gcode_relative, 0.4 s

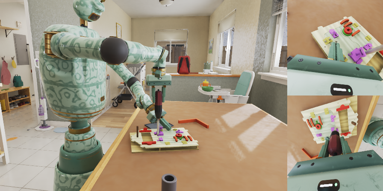R 475 -114 207, 1 1 -100, -96 -27 -1, 34. L 527 -36 38, 71 -42 -57, -51 -86 0, 2. Base. Camera 536 -992 410, -15 97 -20, 99 15 0

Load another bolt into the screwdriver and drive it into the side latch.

T1 G91 G1 X1.8 Y-0.5 Z29.7 A0.0 B0.0 C0.0 S24.4
T2 G91 G1 X0.0 Y0.0 Z0.0 A0.0 B0.0 C0.0 S0.1
